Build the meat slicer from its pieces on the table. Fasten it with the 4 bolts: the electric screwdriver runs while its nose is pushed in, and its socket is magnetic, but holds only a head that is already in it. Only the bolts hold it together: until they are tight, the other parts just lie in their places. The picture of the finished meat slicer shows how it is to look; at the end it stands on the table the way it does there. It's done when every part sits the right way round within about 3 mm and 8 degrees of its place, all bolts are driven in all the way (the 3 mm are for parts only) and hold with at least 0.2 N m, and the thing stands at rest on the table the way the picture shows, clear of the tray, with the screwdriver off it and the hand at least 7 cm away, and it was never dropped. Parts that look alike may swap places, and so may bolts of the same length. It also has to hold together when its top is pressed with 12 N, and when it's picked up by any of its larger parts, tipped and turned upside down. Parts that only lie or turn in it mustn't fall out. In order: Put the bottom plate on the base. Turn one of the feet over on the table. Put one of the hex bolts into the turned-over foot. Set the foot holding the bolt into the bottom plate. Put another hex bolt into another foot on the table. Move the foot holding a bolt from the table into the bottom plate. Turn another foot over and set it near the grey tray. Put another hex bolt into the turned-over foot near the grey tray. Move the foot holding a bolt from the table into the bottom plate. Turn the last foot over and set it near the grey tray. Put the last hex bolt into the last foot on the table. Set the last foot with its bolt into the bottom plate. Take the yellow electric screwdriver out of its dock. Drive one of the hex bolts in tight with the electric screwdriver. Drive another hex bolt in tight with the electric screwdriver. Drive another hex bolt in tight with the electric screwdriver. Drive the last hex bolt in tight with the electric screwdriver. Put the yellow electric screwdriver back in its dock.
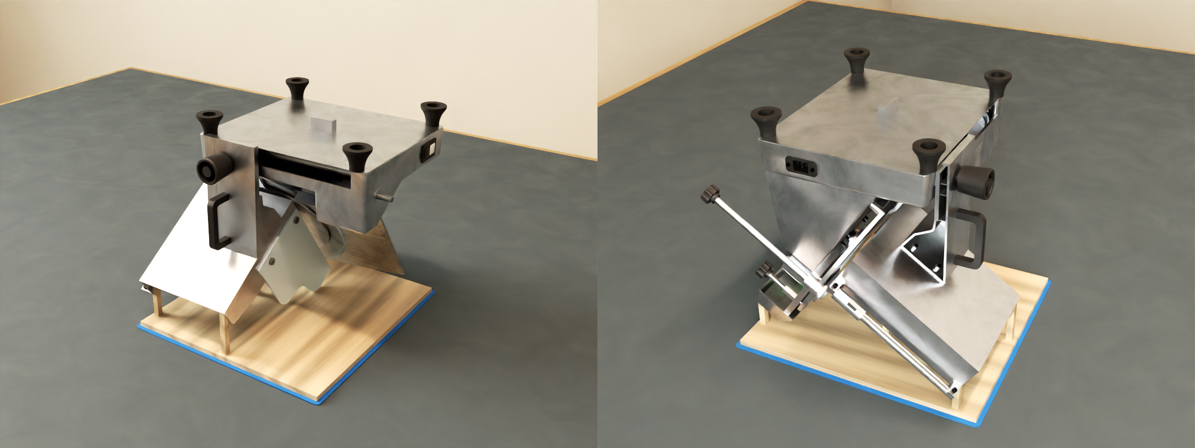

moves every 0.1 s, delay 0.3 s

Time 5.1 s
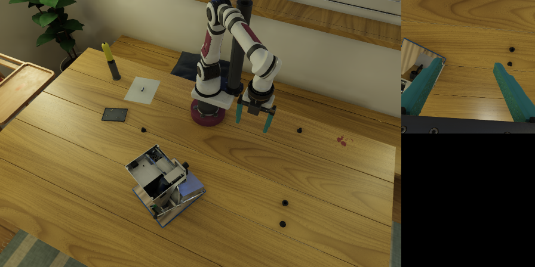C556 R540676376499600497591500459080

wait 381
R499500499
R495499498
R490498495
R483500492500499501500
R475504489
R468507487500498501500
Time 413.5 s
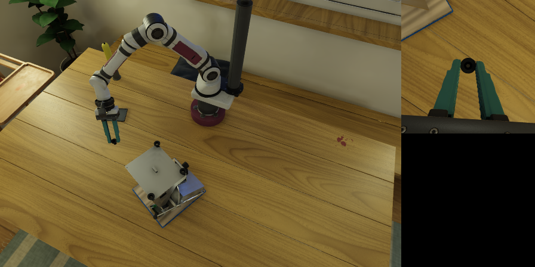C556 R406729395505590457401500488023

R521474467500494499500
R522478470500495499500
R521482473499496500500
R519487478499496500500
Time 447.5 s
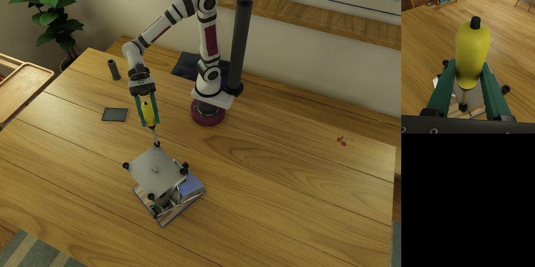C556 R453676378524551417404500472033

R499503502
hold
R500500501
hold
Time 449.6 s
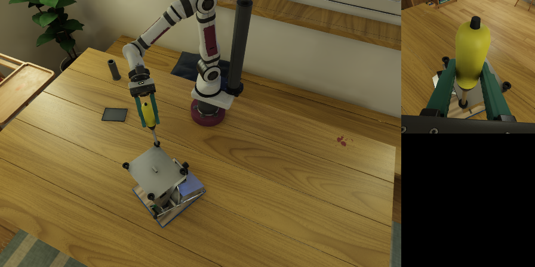C556 R452678380524551417404500472033

hold
hold
hold
hold
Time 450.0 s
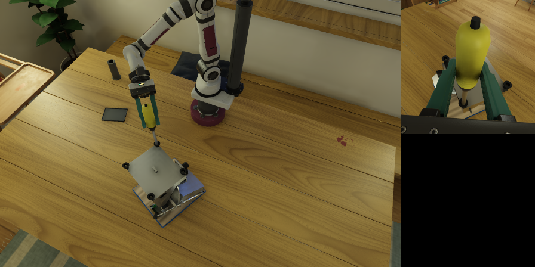C556 R452680380524551417404500472033

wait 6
R500499500500499500500
R500499500500498500500
R500499500500498500500
R500499500500498500500
hold
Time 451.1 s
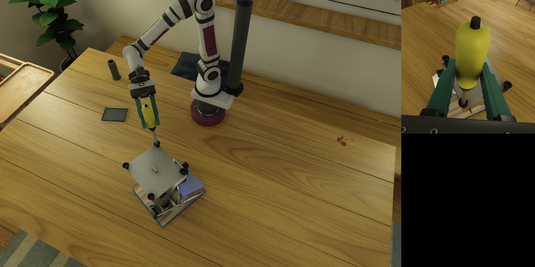C556 R452680379525551418404500471033

hold
hold
hold
hold
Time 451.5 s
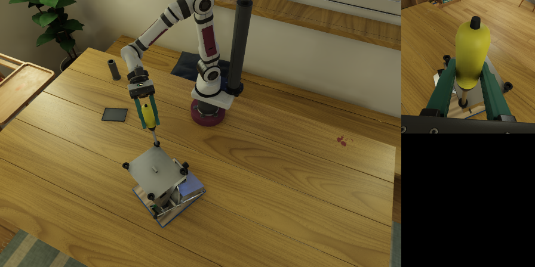C556 R452680379527551418405500469033

hold
hold
hold
hold
hold
hold
R500500500
hold
R500500500
hold
R500500500
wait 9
R500500500
R500501500
R500501500
hold
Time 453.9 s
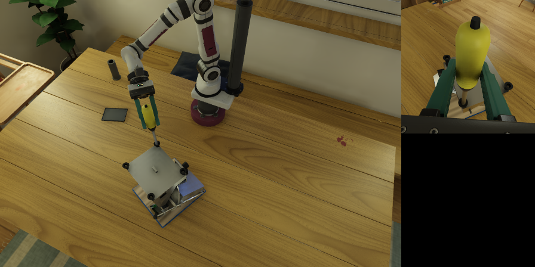C556 R452680379527551418405500469033

hold
R500500501
R501501501
hold
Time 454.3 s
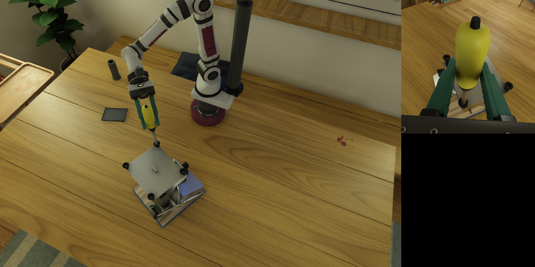C556 R452681379527551418405500469033

hold
hold
hold
hold
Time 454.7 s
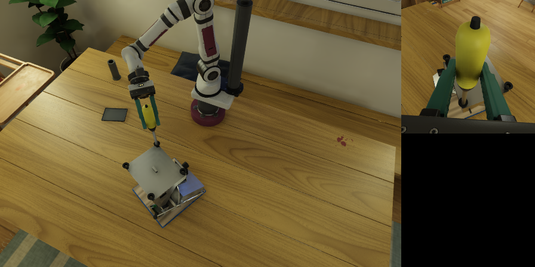C556 R452681379527551418405500469033

hold
hold
hold
hold
hold
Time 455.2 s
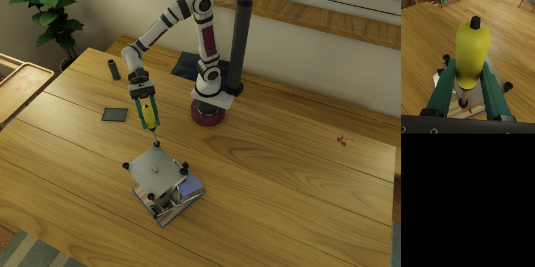C556 R452681379527551418405500469033

hold
hold
R500497501
R500496501
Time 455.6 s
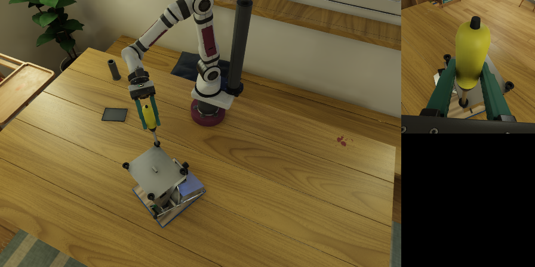C556 R453681379527551418405501469033

R500496500
R500495500
R500494500
R500494500
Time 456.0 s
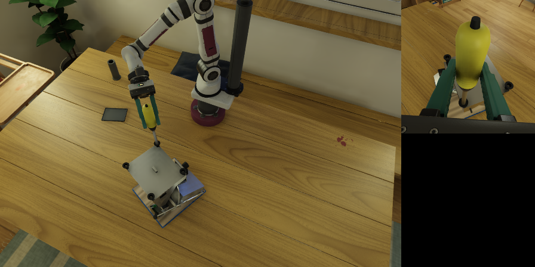C556 R453680380527551418405500469033

R501493500
R500492500
R500493500
R500495500499499500500
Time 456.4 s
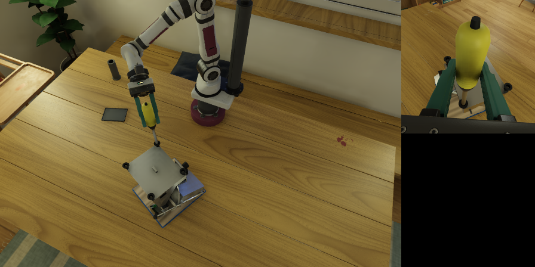C556 R453678380527551418405500469033

R501496500499497500500
R501498500500494500500
R502500500500491500500
R502499500500488500500
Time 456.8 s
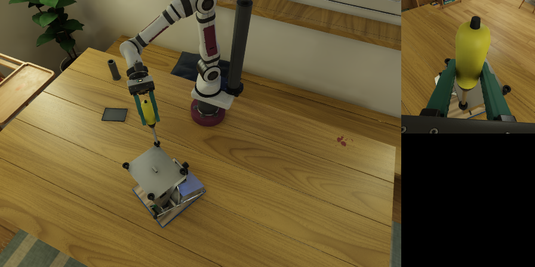C556 R453675380528550418405500468033

R503499500500486500500
R503500500499484500500
R503499500499484500500
R503499501500485500500
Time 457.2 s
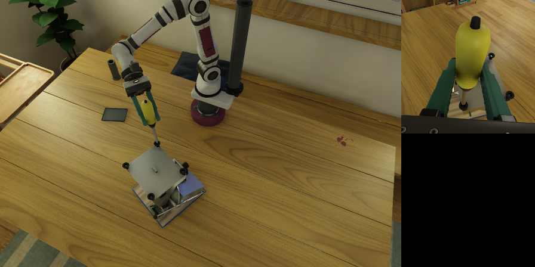C556 R454675379538551423410500456033

R503500501500486500500
R502500500499488499500
R501500500500491499500
R501499501500494500500
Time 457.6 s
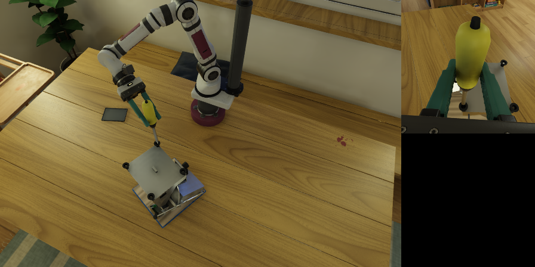C556 R456675378557551435425500434033

hold
R500500500
hold
hold
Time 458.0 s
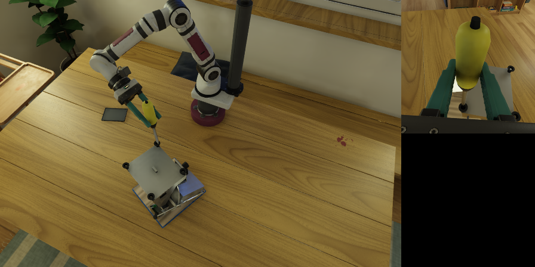C556 R456675378564551443433500425033

hold
hold
hold
hold
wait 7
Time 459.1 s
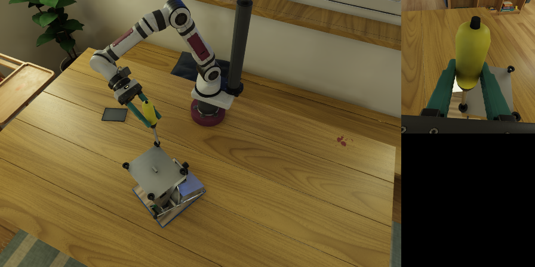C556 R456675378564550443434500425033

hold
R499502501
R498504502
R498504502
R498504501
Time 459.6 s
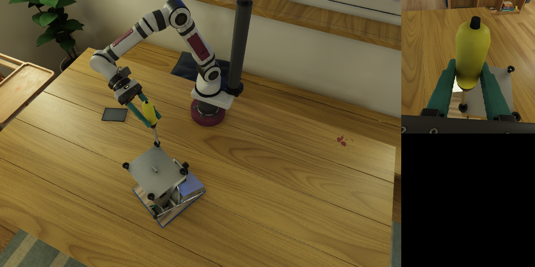C556 R456675378564550443434500425033

R498504501
R498503502
R499502501
hold
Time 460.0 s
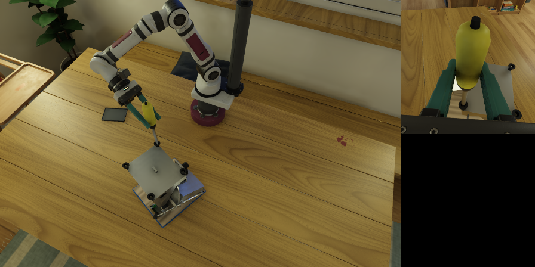C556 R456677379565550443434500425033

hold
hold
hold
hold
hold
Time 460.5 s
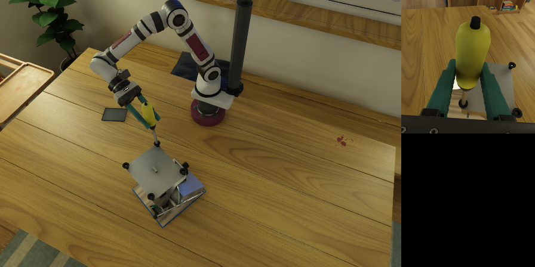C556 R455678379564550443434500425033

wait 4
R500501500
R500503500
R500503500
R500502500
R500502500
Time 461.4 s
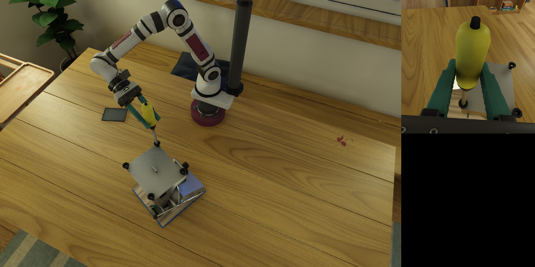C556 R455679379564550443434500425033

hold
hold
hold
hold
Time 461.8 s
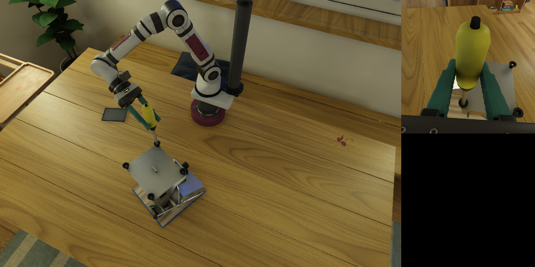C556 R455680379564550443434500425033

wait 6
R500501500
R500503500
R500503500
R500502500
R500503500
hold
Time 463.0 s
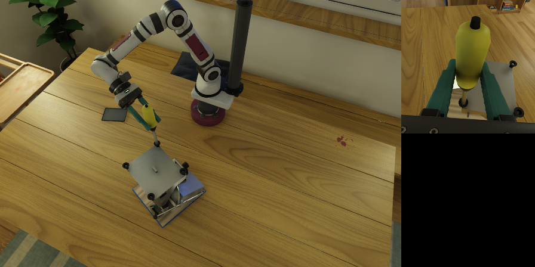C556 R455681379564550443434500425033

hold
hold
hold
R500502500
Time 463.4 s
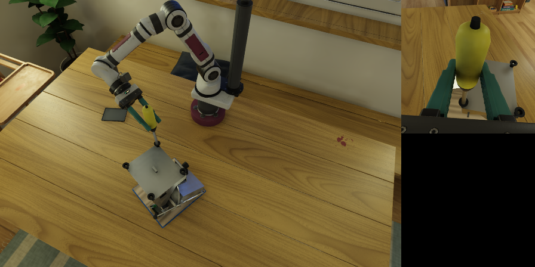C556 R455681379565550442433500425033

hold
hold
R500502500
R500503500
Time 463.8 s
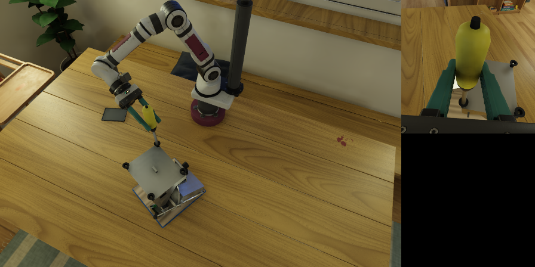C556 R455681379565550442433500425033

hold
hold
hold
hold
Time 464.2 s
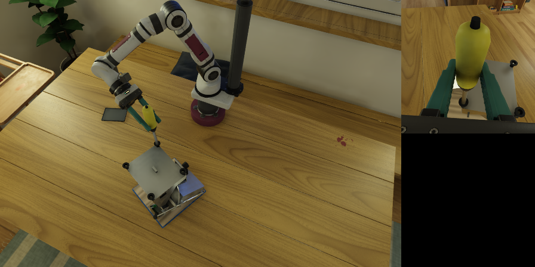C556 R455682379565550442433500425033

hold
hold
hold
R500502500
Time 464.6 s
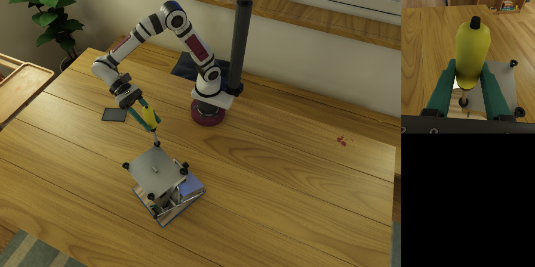C556 R455682379565550442433500425033

hold
hold
R500502500
hold
